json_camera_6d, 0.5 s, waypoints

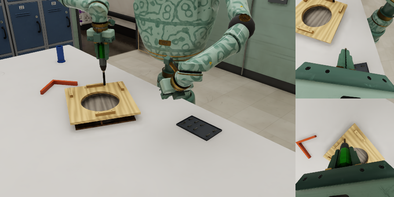R -200 -186 1352, 0 88 47, 97 12 -23, 30. L 64 -11 1137, -33 35 87, 90 -15 40, 2. Base. Camera 1402, 0 -89 -46
{"right": {"position": [-0.200, -0.186, 1.352], "rotation": [0.260, -0.451, 0.854, 0.966, 0.119, -0.232], "gripper": 0.030}, "left": {"position": [0.064, -0.011, 1.137], "rotation": [-0.269, -0.924, 0.271, 0.904, -0.146, 0.402], "gripper": 0.002}, "base": [0.000, 0.000, 0.000]}

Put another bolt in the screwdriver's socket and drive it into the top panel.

{"right": {"position": [-0.200, -0.200, 1.344], "rotation": [0.261, -0.451, 0.853, 0.965, 0.118, -0.233], "gripper": 0.016}, "left": {"position": [0.064, -0.010, 1.137], "rotation": [-0.270, -0.924, 0.271, 0.904, -0.146, 0.402], "gripper": 0.000}, "base": [0.000, 0.000, 0.000]}
